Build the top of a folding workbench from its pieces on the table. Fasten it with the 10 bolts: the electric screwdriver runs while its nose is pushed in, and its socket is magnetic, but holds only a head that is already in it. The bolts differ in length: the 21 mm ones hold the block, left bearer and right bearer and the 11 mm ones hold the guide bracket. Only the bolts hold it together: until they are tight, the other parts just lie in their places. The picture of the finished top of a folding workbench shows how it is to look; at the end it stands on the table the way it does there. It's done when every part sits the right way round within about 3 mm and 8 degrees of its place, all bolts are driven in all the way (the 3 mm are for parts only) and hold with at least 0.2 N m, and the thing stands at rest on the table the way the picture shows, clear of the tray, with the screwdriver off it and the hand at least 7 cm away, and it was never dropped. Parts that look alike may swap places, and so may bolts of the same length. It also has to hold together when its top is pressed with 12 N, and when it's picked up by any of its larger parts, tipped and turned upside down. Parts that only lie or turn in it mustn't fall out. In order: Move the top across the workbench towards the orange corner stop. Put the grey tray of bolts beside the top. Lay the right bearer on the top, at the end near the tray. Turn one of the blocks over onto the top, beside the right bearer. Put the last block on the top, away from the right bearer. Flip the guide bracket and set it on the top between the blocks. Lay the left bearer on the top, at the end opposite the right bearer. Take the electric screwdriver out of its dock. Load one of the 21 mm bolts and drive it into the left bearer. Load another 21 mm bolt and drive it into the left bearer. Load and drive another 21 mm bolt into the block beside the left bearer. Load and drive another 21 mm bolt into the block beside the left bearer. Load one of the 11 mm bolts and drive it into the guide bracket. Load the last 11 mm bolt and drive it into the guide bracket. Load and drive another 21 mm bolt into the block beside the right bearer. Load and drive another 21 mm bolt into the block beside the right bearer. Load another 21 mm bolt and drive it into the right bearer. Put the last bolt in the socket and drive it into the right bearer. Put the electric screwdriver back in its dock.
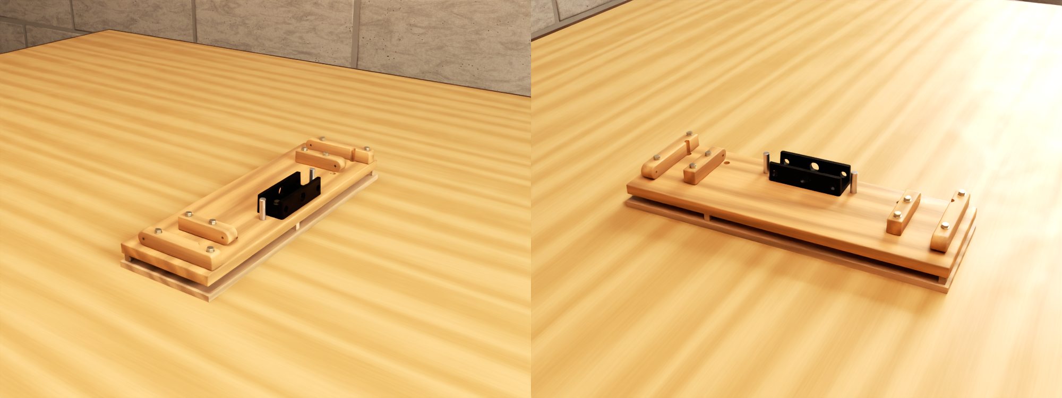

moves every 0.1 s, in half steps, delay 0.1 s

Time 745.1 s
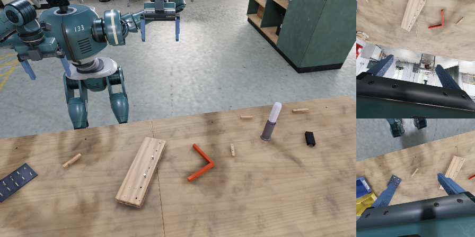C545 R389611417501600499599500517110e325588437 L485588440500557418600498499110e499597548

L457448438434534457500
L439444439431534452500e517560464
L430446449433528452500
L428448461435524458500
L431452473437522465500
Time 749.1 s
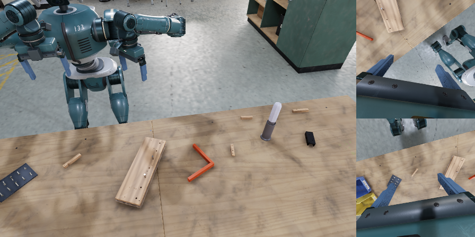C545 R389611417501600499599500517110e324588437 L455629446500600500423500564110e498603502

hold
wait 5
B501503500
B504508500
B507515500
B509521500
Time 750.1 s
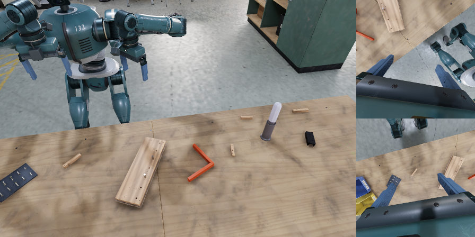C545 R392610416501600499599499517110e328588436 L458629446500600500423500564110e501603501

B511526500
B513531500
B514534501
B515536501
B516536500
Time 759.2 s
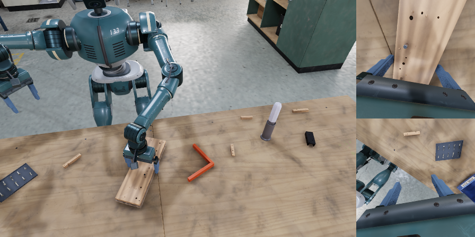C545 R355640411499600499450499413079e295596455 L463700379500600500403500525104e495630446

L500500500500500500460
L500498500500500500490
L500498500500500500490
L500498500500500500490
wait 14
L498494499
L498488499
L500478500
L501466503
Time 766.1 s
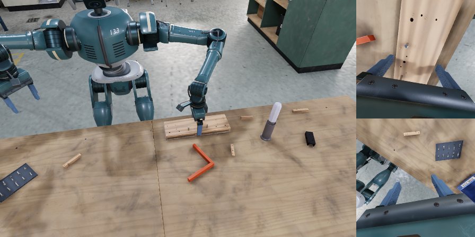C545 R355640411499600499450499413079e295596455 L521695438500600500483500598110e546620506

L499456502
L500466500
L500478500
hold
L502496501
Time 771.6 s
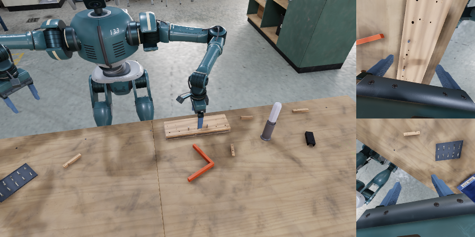C545 R355640411499600499450499414081e295596455 L521685438500600500483500599110e546619508

R491518481500520500508 L496472498498498499492
R485532470500534500500e502502494 L490452498500492500500e501484498
R479546457500546500504 L481436499500482500486
R476558444500556500500 L470424498500472500500
R473566436500562500504 L461420499501466498493
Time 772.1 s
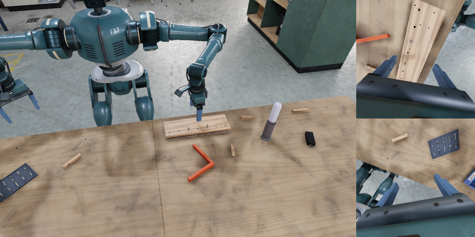C545 R351650402499600500424499435093e295598453 L517672438501600500471501596094e546615507

R471566436500564500500 L454416496500460500500
R469566439500566500504 L448416495500456500492
R472564438497566501500 L448414494502454501500
R474566439497566501505e522510474 L449418492502456501500e487468458
R472566438498564499500 L455428494500460500500
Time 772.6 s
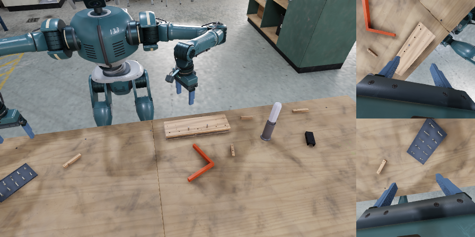C545 R343667386499600501401499489106e300602446 L504649436501600500437500577079e544610498

R468564437498564499504 L463442500500468500500
R468566437500566500500 L473458502500478500500
R473562441499562502500 L483476499502486501500
R477554447499556502500 L494490500
R479544457498546499500 L498498499
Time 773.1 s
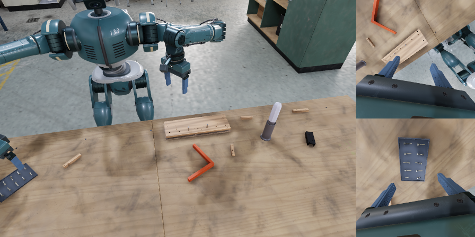C545 R335684370499600501411499545110e309609437 L498640436501600501423500564079e542605493

R485532470498532499500
R491518481497518501500
hold
R501502498500502500500
R500500500
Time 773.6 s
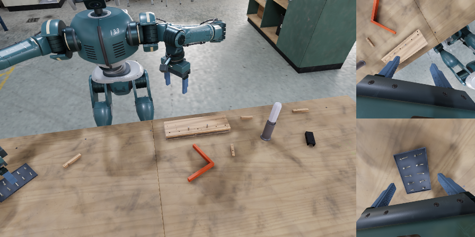C545 R333688366499600500419499559110e312612434 L498640436501600501423500564079e542605493

hold
hold
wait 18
R500504500
R503512499
R503524499
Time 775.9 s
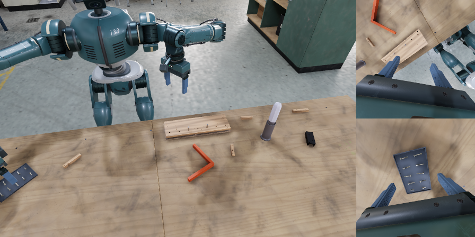C545 R333689365500600501419499559110e312612434 L498640436501600501423500564079e542605493

R503534499500502500500
R502540501
R503540499
R501534498
R501526498
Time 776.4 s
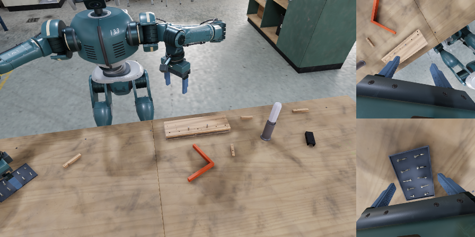C545 R334699365500600501419499559110e314617433 L498640436501600501423500564079e542605493

R500518500
R500512500
R500508500
hold
hold
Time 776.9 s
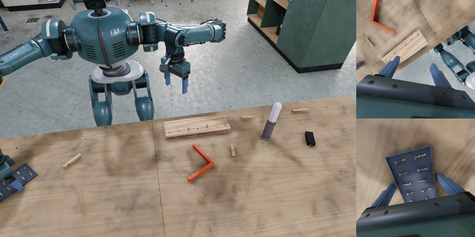C545 R334702365500600501420499559110e315619432 L498640436501600501423500564079e542605493

R500500500500500500478
hold
hold
hold
hold
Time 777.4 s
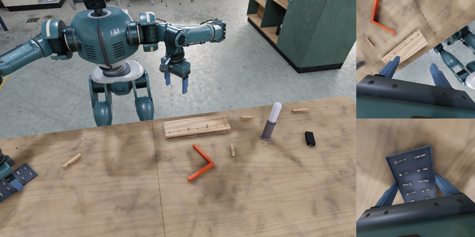C545 R334702365500600501420499559096e315619432 L498640436501600501423500564079e542605493

hold
R500500500500500500490
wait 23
R500498500
R500496500
R500492500
R500488500
R502482501
R506476500498498499500
R512474503498496499500
R517470507500492500500
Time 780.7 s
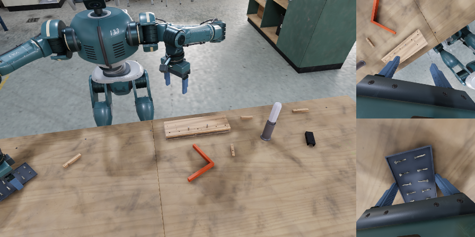C545 R334700365500600500419500558096e314617433 L498640436501600501423500564079e542605493

R522470509500490500500e499478502
R529470512500488500500
R536474517500484500500
R540474519500480500500
R545480521500478500500
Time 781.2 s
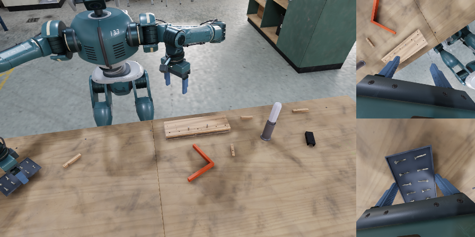C545 R341694369500600500413500549096e313613434 L498640436501600501423500564079e542606493

R553482524500476500500
R557482524500474500500
R559482525500474500500
R558484527500474500500
R557484529500474500500
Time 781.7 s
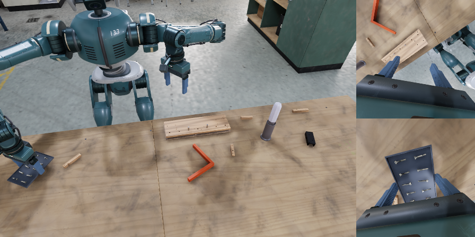C545 R356691375499600500404499528096e315610433 L498640436501600501423500564079e542606493

R558482527500472500500
R560482527500472500500
R560484527500474500500
R560486527501474498500e523488488
R558484527501474498500
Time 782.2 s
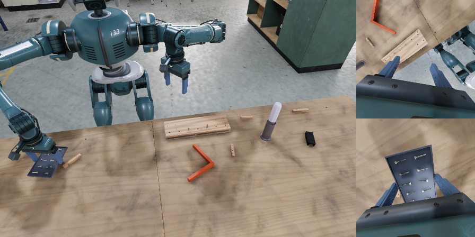C545 R371688382499600500400499503096e320608430 L498640436501600501423500564079e542606493

R556484526500474500500
R556486526500474500500
R558484527498474499500
R558488527500472500500
R556490526500472500500
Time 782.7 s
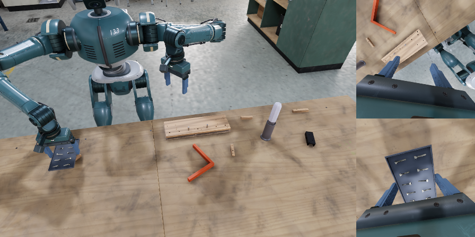C545 R386686389499600500402499479096e327607427 L498640436501600501423500564079e542605493

R558494527500474500500
R558496527500474500500
R561498526500474500500e545496486
R559498525501474498500
R559500525501474498500
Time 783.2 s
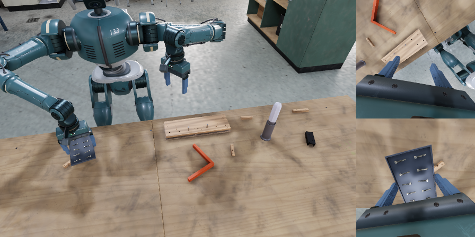C545 R402686395499600500410499456096e338607423 L498640436501600501423500564079e542605493

R558504527500474500500
R559504525498474499500
R557504524498472499500
R557504524500472500500
R559504525500474500500
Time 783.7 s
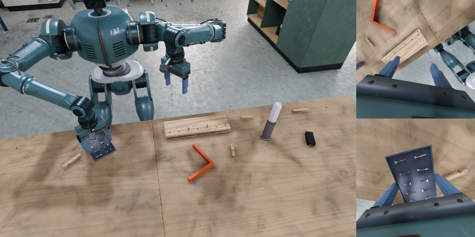C545 R417689402500600500424499435096e350609421 L498640436501600501423500564079e542605493

R559502525500474500500
R558500527500474500500
R558500527500474500500
R560502527498474499500
R560502527498472499500
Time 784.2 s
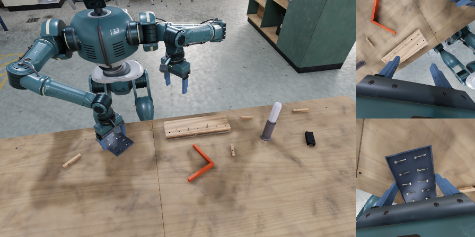C545 R433691408499600500442499418096e364612421 L498640436501600501423500564079e542605493

R557502529501472498500e555504508
R555502525501476498500 Le500504500
R550504521500478500500
R546506519500480500500
R538514518500482500500
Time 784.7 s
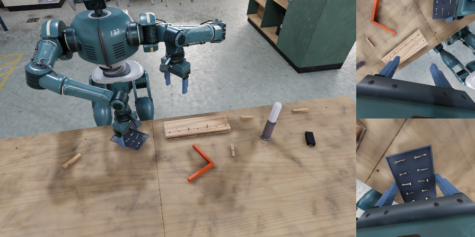C545 R447693415500600500462500407096e378614424 L498640436501600501423500564079e542605493

R533512514498486499500
R525514513500488500500
R518514508500492500500
R513512505500494500500
R507510503
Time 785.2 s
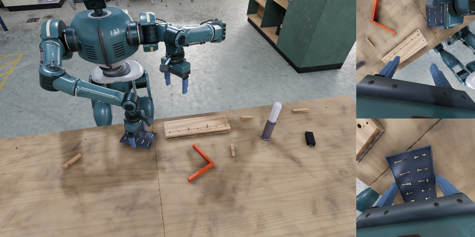C545 R455698418499600500473499404096e384618426 L498640436501600501423500564079e542605493

R502508501
R500506500
R501504503
R501502503
R500500500
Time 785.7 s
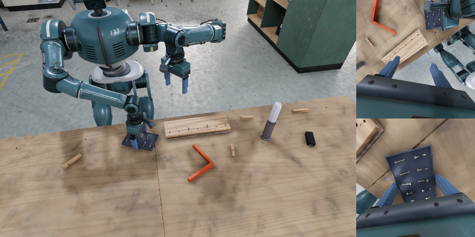C545 R455702418499600500474499403096e385620426 L498640436501600501423500564079e542605493

hold
hold
R500496500
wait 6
R500502500500500500514
R500502500500500500512
hold
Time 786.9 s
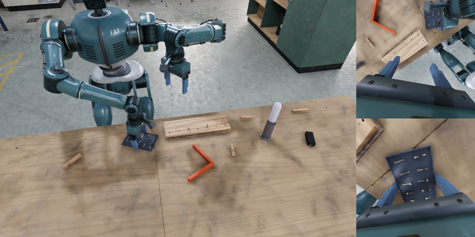C545 R456702418500600499474499403102e385621426 L498640436501600501423500564079e542605493

hold
R499500502
R499492502
R498482499
R499466497
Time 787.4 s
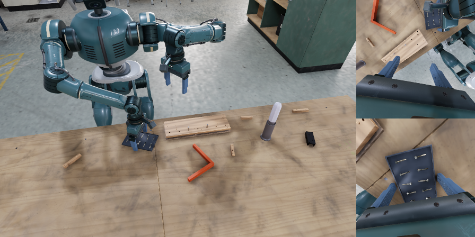C545 R455701419500600500474499403108e385619426 L498640436501600501423500564079e542605493

R500456500
R502448501
R499452502
R498462499
R498476499
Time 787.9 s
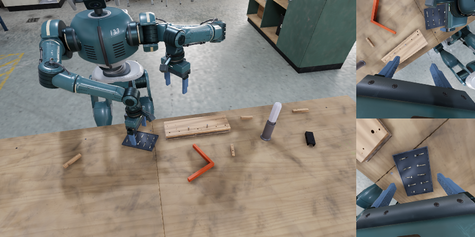C545 R455690419500600499474499403108e383613425 L498640436501600501423500564079e542605493

hold
hold
R500500500
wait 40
R500492500
R498480499500500500496
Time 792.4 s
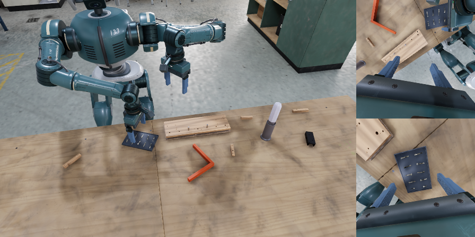C545 R455687418499600500474499403108e383612425 L498640436501600501423500564079e542605493

R489472495500506500500
R476468490500514500496
R454474481500522500500
R435482475500530500496
R421494467500538500500
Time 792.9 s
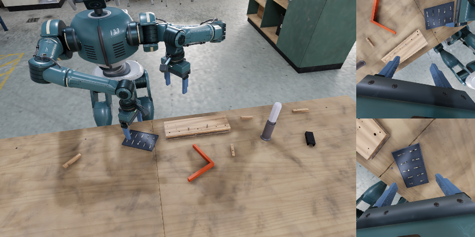C545 R448681416500600499463499407096e373607423 L498640436501600501423500564079e542605493

R412504463500544500496
R408510461500546500500
R408510461500546500496
R407512463501546503500
R407512463502546501496
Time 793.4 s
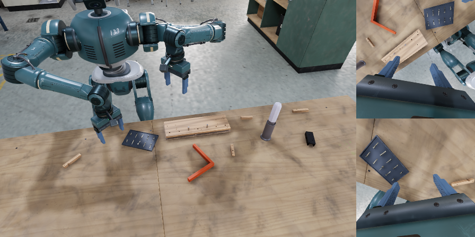C545 R425682406500600499429499429088e352605421 L498640436501600501423500564079e542605493

R407510463500546500500
R408510461500546500496
R408508461499544502500
R408510461499544502500
R415510464500542500500e445498516
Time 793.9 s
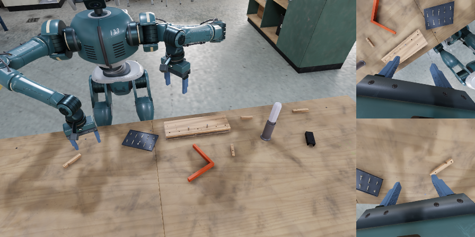C545 R400684396500600499407499464080e333606425 L498640436501600501423500564079e542605493

R426510469500536500500 Le502500501
R447508478500526500500
R465508485502518501500
R482502490500510500500 L500498500
hold
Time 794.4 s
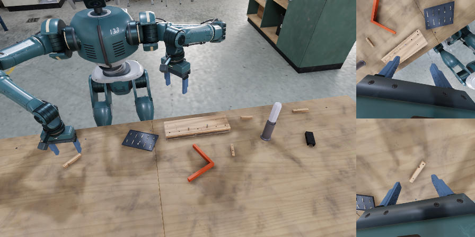C545 R385687389500600500401500490080e325607428 L498640436501600501423500564079e542605493

hold
hold
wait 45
R500500500500500500486
R500502500499504502500
R502504501497512503473
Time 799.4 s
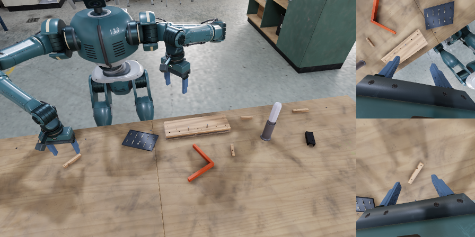C545 R385687389500600500400500490074e325607428 L498640436501600501423500564079e542605493

R502508501491524505500
R502514501486538507477
R502520501481550509500
R504522502476560510492
R504522502475562509500e530494491
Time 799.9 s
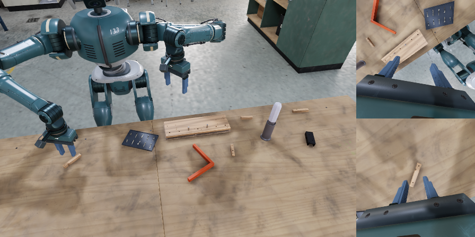C545 R385690389492599489403495522035e328606426 L498640436501600501423500564079e542605493

R504520502475556507500 Le499500502
R502516501479546504500
R500512500484534502500
R499510502491520501500
hold
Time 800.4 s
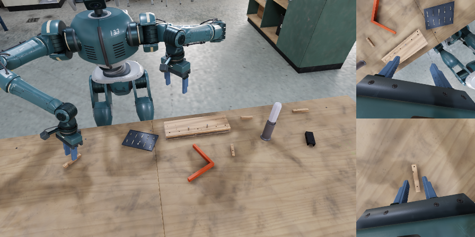C545 R386694390481595477420499561035e334606424 L498640436501600501423500564079e542605493

hold
R500500500500500500500
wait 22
R500504500
R498508499
R498514499
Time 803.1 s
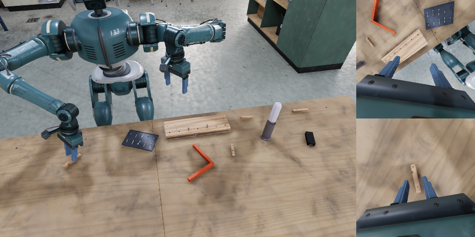C545 R386696390481595476422499562035e334607424 L498640436501600501423500564079e542605493

R500520500
R502522501
R500520500498502499500
R501514498
R500510500500500500500
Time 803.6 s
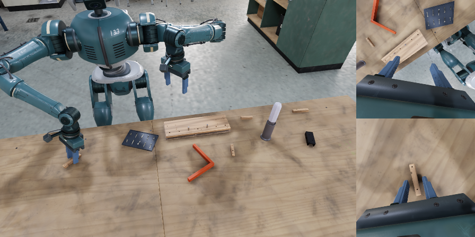C545 R385700390481595476422500563035e335610424 L498640436501600501423500564079e542605493

R502506501
hold
hold
R500500500500500500465
hold
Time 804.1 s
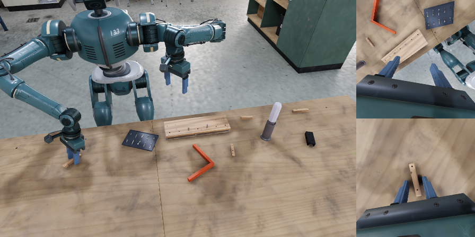C545 R386701390481595476422500562032e335610424 L498640436501600501423500564079e542605493

hold
hold
hold
hold
R500498500
R500492500
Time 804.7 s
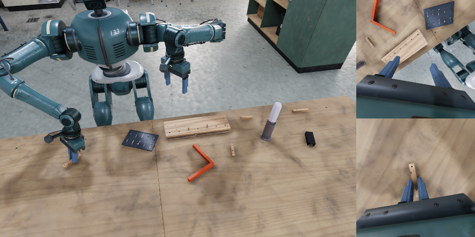C545 R386701390481595476422500562012e335610424 L498640436501600501423500564079e542605493

R500486500
R500478500
R500472500
R500470500
R498476499
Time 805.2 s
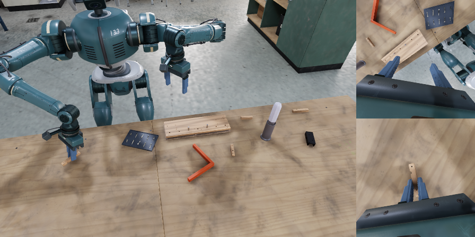C545 R386695390481595476422500562012e334607424 L498640436501600501423500564079e542605493

R498486499
hold
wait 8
R500498500
R502492501
R501482503
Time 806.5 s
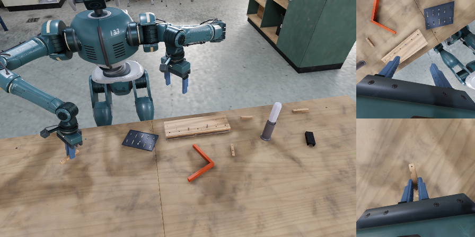C545 R386693390481595476422500563012e333606425 L498640436501600501423500564079e542605493

R499476502
R498472499
R501474498
R500478500
R500488500
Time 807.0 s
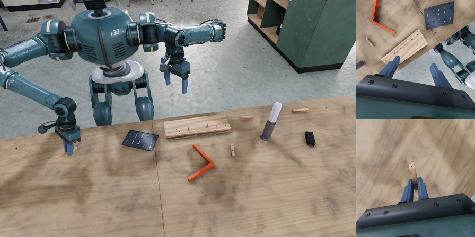C545 R386687390481595476422500563012e332603426 L498640436501600501423500564079e542605493

hold
hold
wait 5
B500501500
B500504500
B500508500
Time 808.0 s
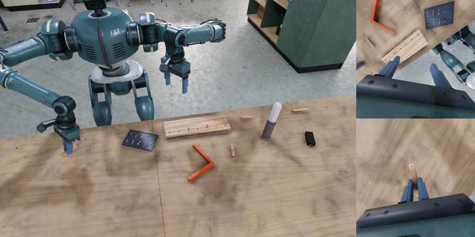C545 R386686390481595476422500563012e332603426 L498640436501600501423500564079e543605494

B500512500
B500515500
B500518500
B500520500
B500523500
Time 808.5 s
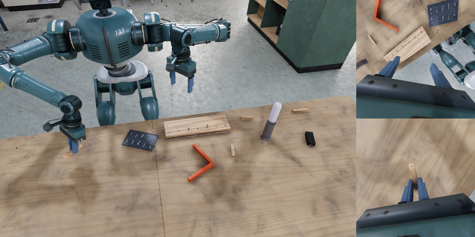C545 R393686391481595476422500563012e340603427 L506640437501600501423500564079e551605495

B500526500
B500529500
B500532500
B500534500
B500535500
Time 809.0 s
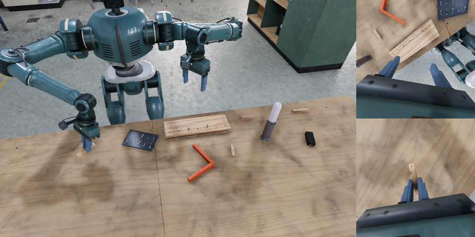C545 R408686394481595476422500563012e356603430 L520640440501600501423500564079e566605498

B500536500
B500538500
B500539500
B500540500
B501540500
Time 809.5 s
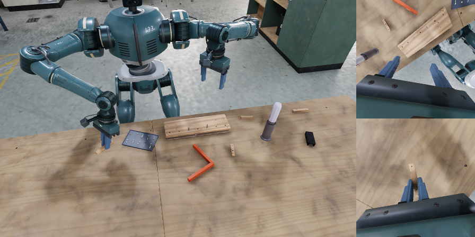C545 R427686397481595476422500563012e376603433 L540640443501600501423500564079e586605501

B501541500
B500541500
B500540500
B500539500
B500538500
